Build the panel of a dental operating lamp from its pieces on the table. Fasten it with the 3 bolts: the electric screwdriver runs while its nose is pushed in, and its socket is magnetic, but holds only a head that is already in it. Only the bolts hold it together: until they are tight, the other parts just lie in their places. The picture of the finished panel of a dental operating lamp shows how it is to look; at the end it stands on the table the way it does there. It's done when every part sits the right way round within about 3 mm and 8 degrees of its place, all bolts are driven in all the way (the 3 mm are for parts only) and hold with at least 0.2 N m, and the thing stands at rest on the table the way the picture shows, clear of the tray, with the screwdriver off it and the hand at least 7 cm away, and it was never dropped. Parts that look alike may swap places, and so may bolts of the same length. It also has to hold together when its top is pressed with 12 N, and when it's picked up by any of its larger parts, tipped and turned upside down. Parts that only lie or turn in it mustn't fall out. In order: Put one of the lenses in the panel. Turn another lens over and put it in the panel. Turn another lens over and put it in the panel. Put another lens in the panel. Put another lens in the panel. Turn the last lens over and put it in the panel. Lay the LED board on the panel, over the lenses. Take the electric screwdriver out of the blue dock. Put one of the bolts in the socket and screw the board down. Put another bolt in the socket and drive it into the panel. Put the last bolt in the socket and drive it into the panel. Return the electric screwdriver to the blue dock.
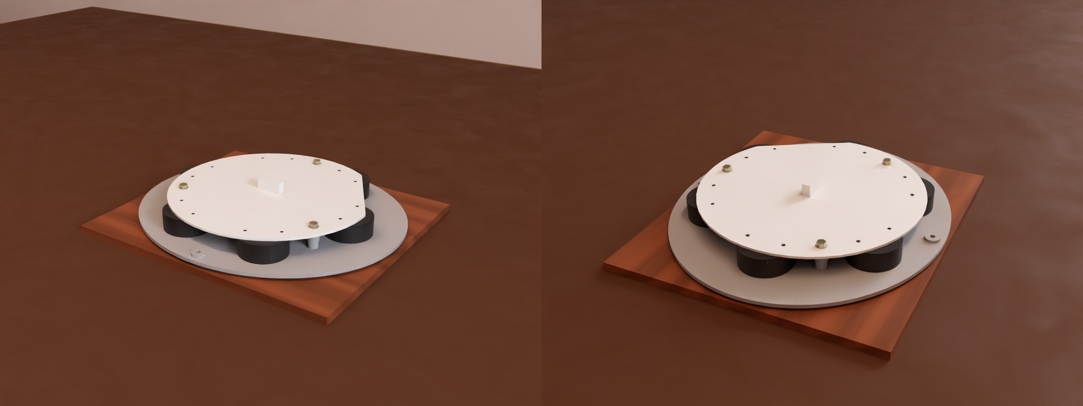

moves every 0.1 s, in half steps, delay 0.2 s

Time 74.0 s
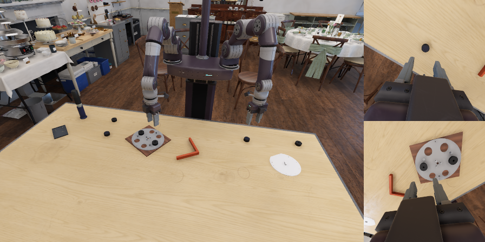C536 R463654453501600501429500570044e471542496 L604660465500600500404500471052e597537487

Le499502507
Re498494494
Le498504505
Re498496494
Le500504504
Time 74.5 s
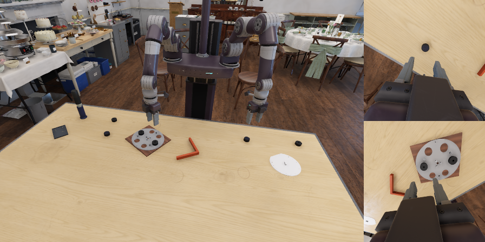C536 R463654453501600501429500570044e471543495 L604660465500600500404500471052e597537487

Re498496494
Le500504504
hold
hold
hold
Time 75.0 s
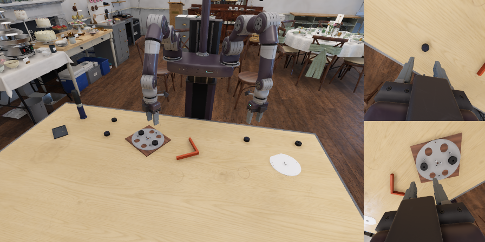C536 R463654453501600501429500570044e471543496 L604660465500600500404500471052e596537488

hold
hold
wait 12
L499502503
L499512503
L501528502
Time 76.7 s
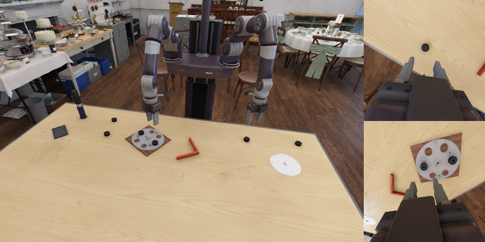C536 R463654453501600501429500570044e471542496 L604660465500600500404500471052e596537488

L502558504
L502582504
L501594502
L501586502
L499560503
